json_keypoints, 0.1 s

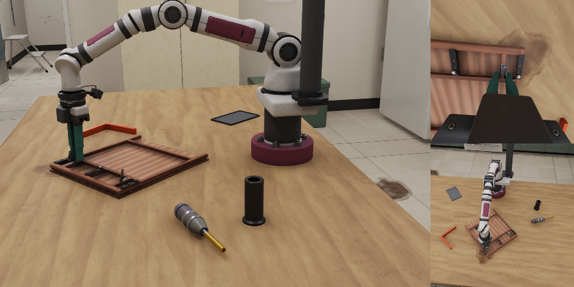R 551 -10 796, 3 0 -100, 66 -75 2, 13. Camera 360 1285 1254, -13 -94 -33, -99 14 -2
{"arm": {"points": [547.5, -9.7, 916.4, 540.6, 3.0, 796.1, 562.4, -22.0, 796.8]}}

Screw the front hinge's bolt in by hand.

{"arm": {"points": [547.8, -10.3, 916.2, 541.8, 1.3, 796.0, 561.7, -21.4, 796.6]}}
